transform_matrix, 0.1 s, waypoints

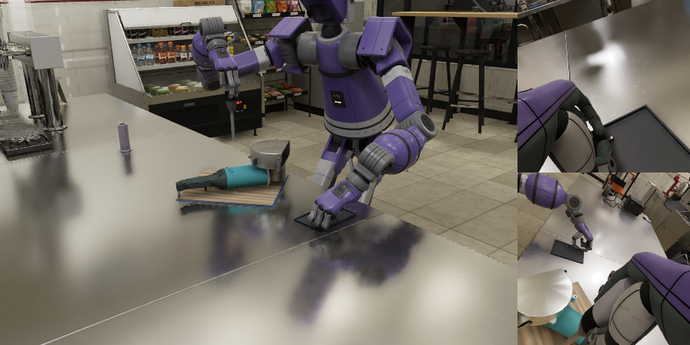R 482 -126 291, -2 5 -100, 52 86 3, 29, tips 15 22 124, 24 65 125, 7 66 126, -10 43 55. L 609 292 5, -3 -31 -95, -97 25 -5, 2, tips 17 -34 106, 18 -60 107, 7 -43 74, -10 -40 66. Base. Camera 1578 892 572, -72 -60 -34, -63 77 -2
right matrix: -0.856 0.517 -0.022 0.482 0.515 0.856 0.047 -0.126 0.043 0.029 -0.999 0.291; gripper: 0.029; thumb: 0.015 0.022 0.124; index: 0.024 0.065 0.125; middle: 0.007 0.066 0.126; ring: -0.010 0.043 0.055
left matrix: -0.251 -0.967 -0.032 0.609 -0.918 0.249 -0.308 0.292 0.306 -0.048 -0.951 0.005; gripper: 0.002; thumb: 0.017 -0.034 0.106; index: 0.018 -0.060 0.107; middle: 0.007 -0.043 0.074; ring: -0.010 -0.040 0.066
base: 0.000 0.000 0.000

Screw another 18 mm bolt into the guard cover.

right matrix: -0.855 0.519 -0.027 0.481 0.517 0.855 0.047 -0.126 0.048 0.027 -0.999 0.293; gripper: 0.014; thumb: 0.019 0.053 0.114; index: 0.022 0.050 0.119; middle: 0.006 0.052 0.119; ring: -0.010 0.043 0.056
left matrix: -0.251 -0.968 -0.026 0.610 -0.921 0.247 -0.302 0.292 0.299 -0.052 -0.953 0.000; thumb: 0.018 -0.034 0.106; middle: 0.006 -0.043 0.074
